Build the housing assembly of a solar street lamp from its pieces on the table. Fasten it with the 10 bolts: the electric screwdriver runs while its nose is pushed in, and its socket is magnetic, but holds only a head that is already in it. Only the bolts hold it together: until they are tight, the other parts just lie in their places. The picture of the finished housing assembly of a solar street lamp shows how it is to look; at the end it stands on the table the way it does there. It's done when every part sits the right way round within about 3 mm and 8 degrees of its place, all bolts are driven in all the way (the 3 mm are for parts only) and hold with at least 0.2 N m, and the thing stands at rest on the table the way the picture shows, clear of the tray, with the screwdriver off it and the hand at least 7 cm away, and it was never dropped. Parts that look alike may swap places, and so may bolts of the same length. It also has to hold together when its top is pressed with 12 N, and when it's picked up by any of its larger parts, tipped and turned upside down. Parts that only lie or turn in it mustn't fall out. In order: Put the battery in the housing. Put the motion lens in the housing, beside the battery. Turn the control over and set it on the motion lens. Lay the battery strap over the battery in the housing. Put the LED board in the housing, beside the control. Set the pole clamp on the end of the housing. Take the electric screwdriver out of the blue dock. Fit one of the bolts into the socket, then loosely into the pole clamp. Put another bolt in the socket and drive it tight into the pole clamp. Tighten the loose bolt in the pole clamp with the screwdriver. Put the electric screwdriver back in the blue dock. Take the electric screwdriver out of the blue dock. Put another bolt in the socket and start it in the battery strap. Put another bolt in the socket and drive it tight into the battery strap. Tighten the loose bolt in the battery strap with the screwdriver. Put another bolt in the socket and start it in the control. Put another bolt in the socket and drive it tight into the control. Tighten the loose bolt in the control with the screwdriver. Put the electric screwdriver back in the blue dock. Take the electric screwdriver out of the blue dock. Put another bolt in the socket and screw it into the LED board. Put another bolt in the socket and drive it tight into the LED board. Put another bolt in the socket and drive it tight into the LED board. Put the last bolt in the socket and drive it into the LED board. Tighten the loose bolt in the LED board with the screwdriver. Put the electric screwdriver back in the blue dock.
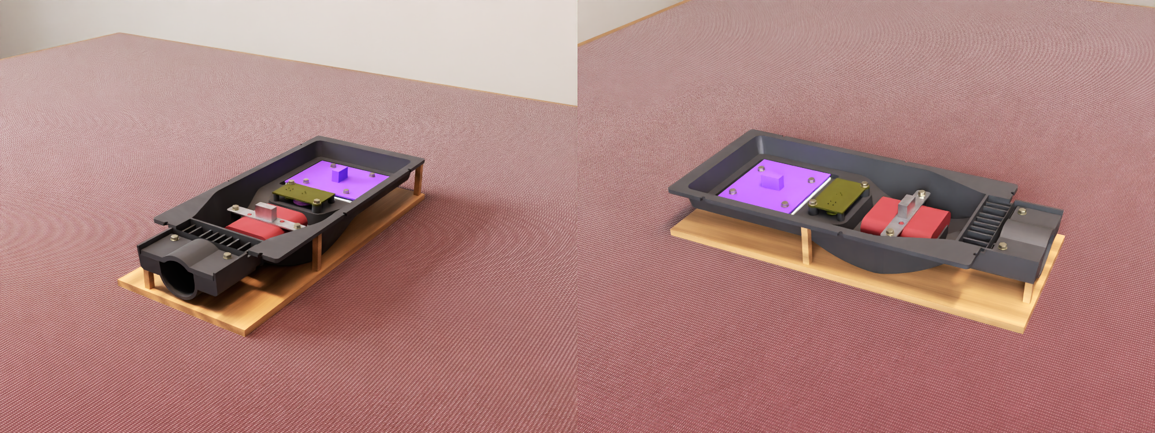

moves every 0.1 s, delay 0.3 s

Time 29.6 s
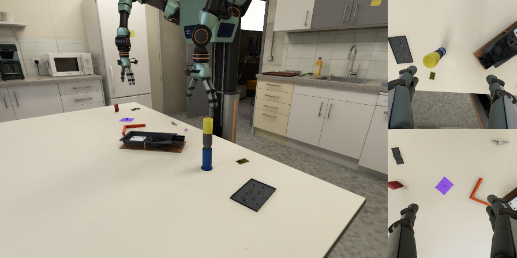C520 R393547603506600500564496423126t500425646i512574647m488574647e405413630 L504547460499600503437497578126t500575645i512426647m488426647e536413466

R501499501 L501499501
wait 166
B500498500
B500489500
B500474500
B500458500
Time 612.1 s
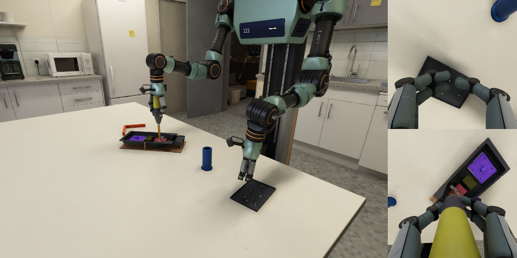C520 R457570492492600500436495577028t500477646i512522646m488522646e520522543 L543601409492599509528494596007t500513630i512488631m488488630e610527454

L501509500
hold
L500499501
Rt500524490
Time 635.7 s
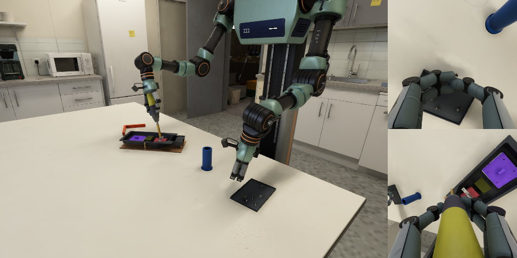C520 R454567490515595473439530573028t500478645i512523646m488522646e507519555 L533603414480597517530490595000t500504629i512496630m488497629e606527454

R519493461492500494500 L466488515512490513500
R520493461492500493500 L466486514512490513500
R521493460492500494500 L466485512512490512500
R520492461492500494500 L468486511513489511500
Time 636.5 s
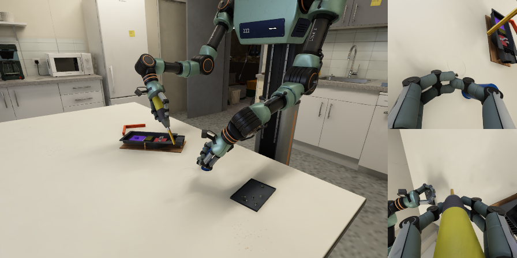C520 R469562455531583454446556564028t500478645i512523646m488523646e511515535 L502593427441573535510463593000t500504629i512496630m488497629e598524453

R508506490498500499500 L485503506503497503500
R506505494 L489504506
R503502498m500481493 L494503504
R502500500
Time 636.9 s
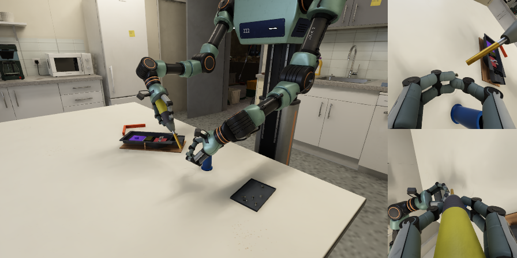C520 R475562445535579449449562560028t500478645i512523646m488523646e512513529 L492590429431562536503453588000t500504629i512496630m488497629e594523453

hold
hold
hold
hold
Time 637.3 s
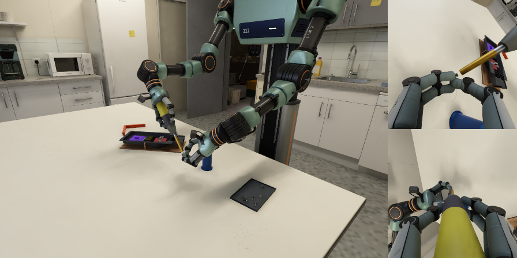C520 R476564443535578448449562560028t500478645i512523646m488523646e512513528 L489591430431562536503453588000t500504629i512496630m488497629e591522452

R501498501
hold
hold
hold
hold
L501498501
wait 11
R502499500
R503501499
R503501499
R502500500
R502500500
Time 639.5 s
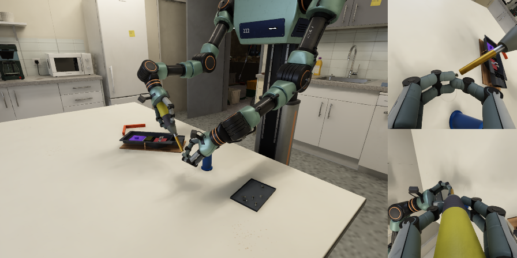C520 R476564443535578448449562560028t500478645i512523646m488523646e512513528 L489591430431562536503453588000t500504629i512496630m488497629e591522452

R502500500
R502500500 Li500505497
Lt500495496
R501499501499498502500 Lm500503499
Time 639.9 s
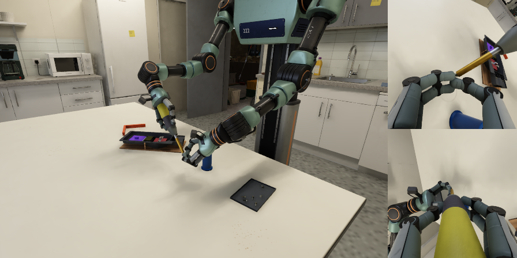C520 R476565442535578448449562560028t500478645i512523646m488523646e513513528 L489591430431562536503453588000t500504629i512496630m488497629e591522452

R501498501498496503500
R501498501497494505500
R501497500496493505500 Lt500495497
R502497500496492506500
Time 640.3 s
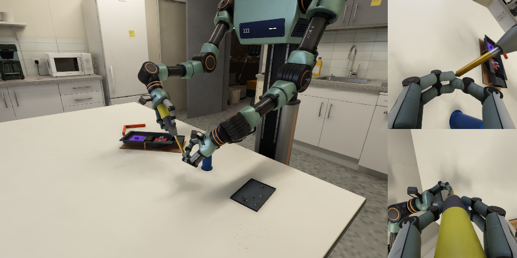C520 R477566442535578448448562559028t500478645i512523646m488523646e513513528 L489591430431562536503453588000t500504629i512496630m488497629e591522452

R502498501495491506500 Lt500496497
R503498502494490508500 Li500504497
R502499503493489508500
R501499502492487509500 Li500504498
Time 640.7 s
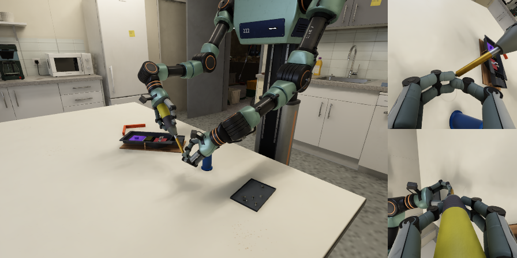C520 R477565442535578448441562552028t500478645i512523646m488523646e513513527 L489591430431562536503453588000t500504629i512496630m488497630e591522452

R499498502492486510500 Li500505497
R500498501492486510500 Lt500495496
R500498501493487509500
R501498501t500523491
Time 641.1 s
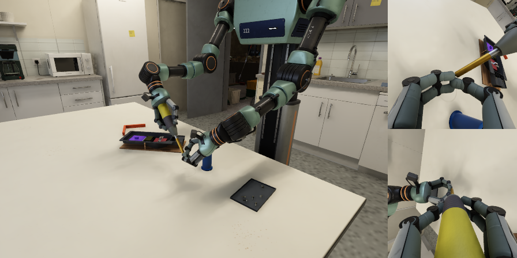C520 R477565443535577446426557534028t500478645i512523646m488523646e514513528 L489591430431562536503453588000t500504629i512496630m488497630e591522452

R501498500500500501500
R502498500505509495500
R502498500508515490500
R501498500510518487500
